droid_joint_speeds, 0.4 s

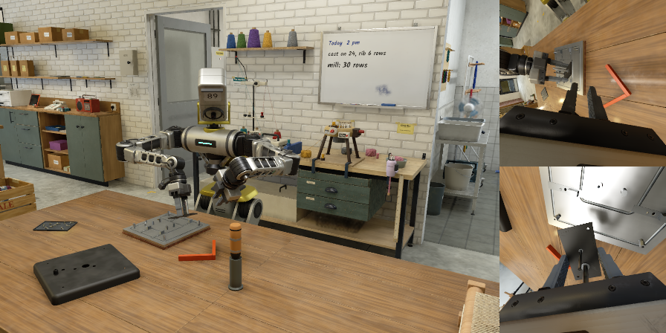R joints 85 12 -94 104 67 -66 -12, 404 99 106, 26 36 -90, -90 -25 -36, 54. L joints 82 59 -73 71 128 -105 -4, 442 296 210, -30 -64 -71, 30 64 -71, 20. Torso joints 344. Base. Camera 1572 1087 666, -84 -49 -24, -50 86 0

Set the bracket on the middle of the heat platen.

[0.02, 0.17, 0.01, 0.08, 0.32, -0.38, 0.28, 0.60, 0.00, 0.00, 0.00, 0.00, 0.00, 0.00, 0.00, 0.82, 0.000, 0.000, 0.000, 0.000]
